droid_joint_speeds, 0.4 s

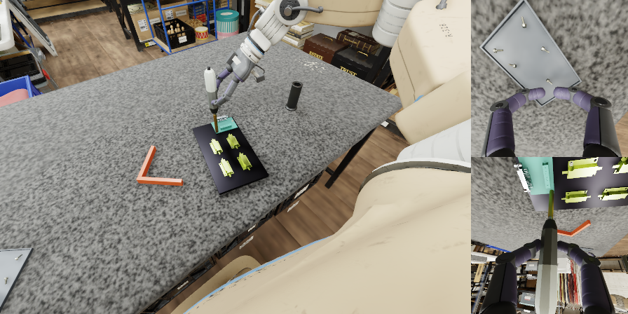R joints 111 54 -114 81 -45 36 -26, 517 -289 163, 25 62 -74, -93 38 0, 20, tips 0 -19 146, 0 17 144. L joints 104 49 -115 95 -72 6 155, 406 376 25, 1 -1 -100, -94 -35 0, 11, tips 0 14 130, 0 -14 131. Torso joints 410. Base. Head -37 52. Camera 90 -45 512, 49 -37 -79, -60 -80 0

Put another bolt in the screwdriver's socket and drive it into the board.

[0.00, 0.00, 0.00, 0.00, 0.00, 0.00, 0.00, 0.96, 0.000, 0.000, 0.000, 0.000, 0.003, 0.002, 0.00, 0.00, 0.00, 0.00, 0.00, 0.00, 0.00, 0.91, 0.000, 0.000, 0.000, 0.000, 0.000, 0.000, 0.000, 0.000, 0.000, 0.000, 0.00, 0.00]
